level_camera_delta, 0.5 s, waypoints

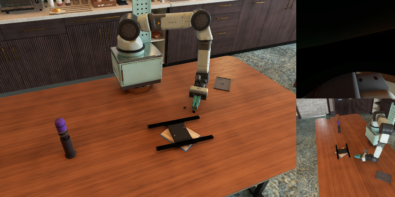R 244 707 883, -32 27 -91, 94 -1 -34, 6. Camera 1505, 0 59 80, 100 1 0

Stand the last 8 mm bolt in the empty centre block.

R500508500500500500494
